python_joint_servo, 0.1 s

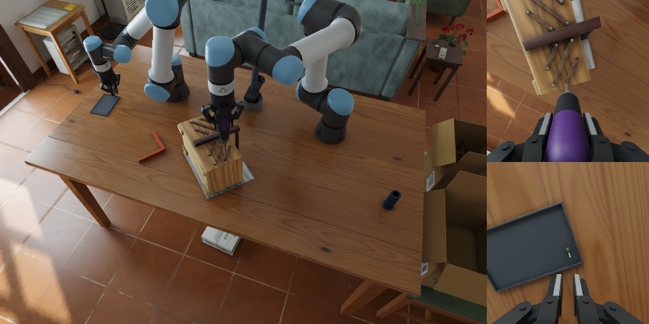R joints -83 -15 147 133 92 -159, 218 -682 68, -4 0 -100, -97 23 4, 12. L joints 24 11 71 82 90 54, 524 64 395, 0 0 -100, -50 87 0, 35. Camera 1204 375 1169, -57 -20 -80, -34 94 0
right.servo_j([-1.446, -0.260, 2.574, 2.314, 1.608, -2.780])
right.gripper.move(0.012)
left.servo_j([0.424, 0.186, 1.247, 1.438, 1.575, 0.950])
left.gripper.move(0.035)

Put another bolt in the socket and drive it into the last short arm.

right.servo_j([-1.492, -0.217, 2.601, 2.387, 1.580, -2.852])
left.servo_j([0.426, 0.189, 1.240, 1.430, 1.577, 0.951])
left.gripper.move(0.026)
